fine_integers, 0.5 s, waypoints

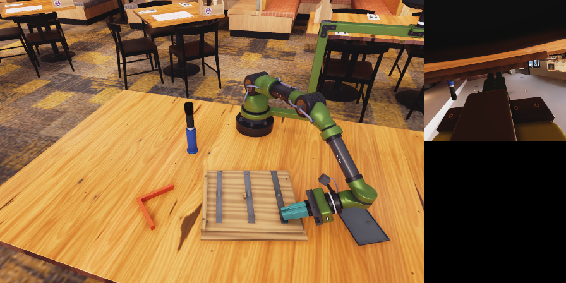R 486 194 37, 27 -89 -37, 96 29 0, 6. Camera 1059 164 720, -75 -26 -60, -31 95 -2
48551,19380,3740,12165,16395,-8324,613

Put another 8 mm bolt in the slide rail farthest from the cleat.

48547,19377,3645,12224,16386,-8234,2213
